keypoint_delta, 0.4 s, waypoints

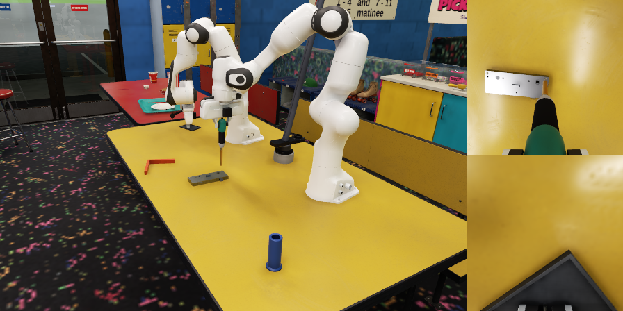R -278 695 2149, 0 100 0, -21 0 98, 11. L -44 471 1480, -2 100 0, 84 2 54, 34. Camera 711, 0 39 92, 100 -1 0

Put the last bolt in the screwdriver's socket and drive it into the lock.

R496500499500500499500500499 L500499500471499482528501518
